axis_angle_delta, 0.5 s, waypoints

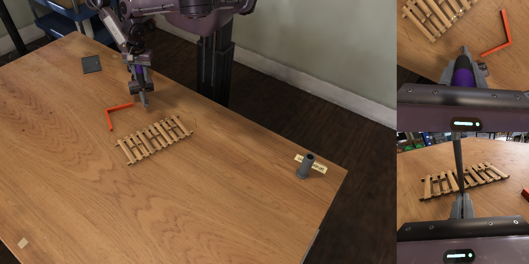R 362 -46 60, 55 79 -28, 82 -57 0, 1. L 370 -35 221, 0 0 -100, 47 -88 0, 31. Base. Camera 994 727 964, -53 -40 -75, -61 79 1

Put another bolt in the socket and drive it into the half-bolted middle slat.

right position: 0.0 0.0 0.0; rotation: 0.56 -0.75 -0.36 0.1; gripper: 0.0
left position: -0.1 0.0 0.0; rotation: 0.02 0.00 1.00 12.1; gripper: 0.0
base: 0.0 0.0 0.0
